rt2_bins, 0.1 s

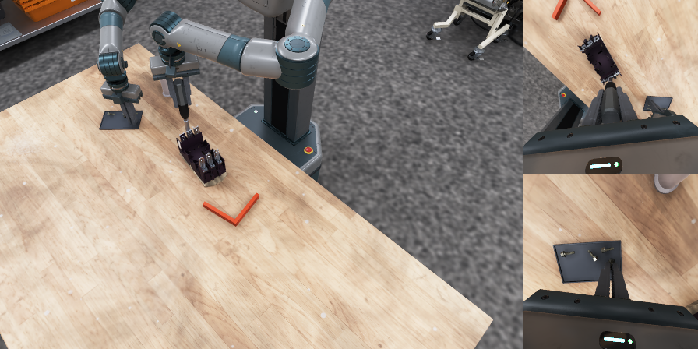R 637 -115 15, 0 0 -100, -57 82 0, 5. L 564 162 251, -2 -7 -100, 87 -50 2, 29. Base. Camera 1005 968 1083, -41 -42 -81, -72 70 0

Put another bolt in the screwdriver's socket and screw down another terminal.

0 128 128 128 128 128 128 255 128 128 126 128 128 128 255 128 128 128
